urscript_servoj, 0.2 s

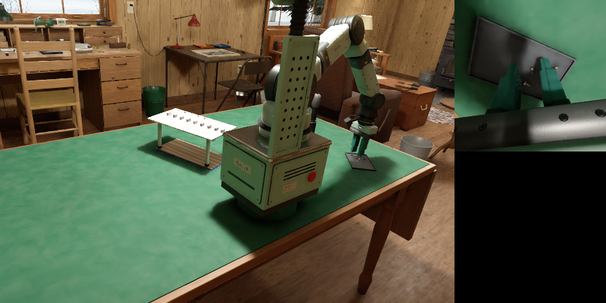R joints 74 62 -18 88 29 36 -8, 40 -558 806, 1 3 -100, 99 -15 0, 28. Camera -661 738 1392, 69 -58 -42, -61 -79 8
servoj([1.2911, 1.0869, -0.3128, 1.5388, 0.5041, 0.6271, -0.1386])
rq_move(179)

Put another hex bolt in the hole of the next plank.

servoj([1.2940, 1.1103, -0.3104, 1.5246, 0.5142, 0.6189, -0.1262])
rq_move(214)
